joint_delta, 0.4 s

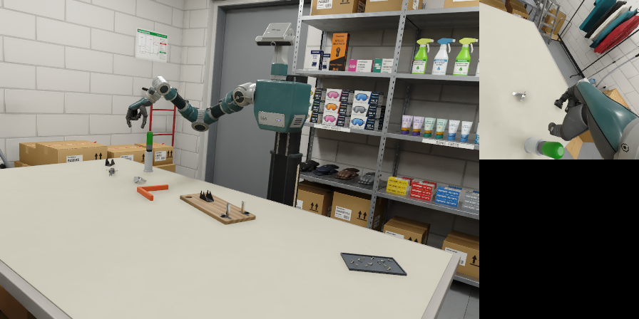R joints -15 60 42 113 39 -97 44, 384 -557 230, 0 -1 -100, 60 -80 1, 27, tips 15 18 124, 15 76 126, 6 44 74, -10 40 66, -21 39 59. Torso joints 680. Base. Camera 1477 882 420, -79 -59 -18, -61 79 9

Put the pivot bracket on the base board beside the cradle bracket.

R500500500501500499501501t500500500i500499500m500500500r500500500l500500500 B500420500
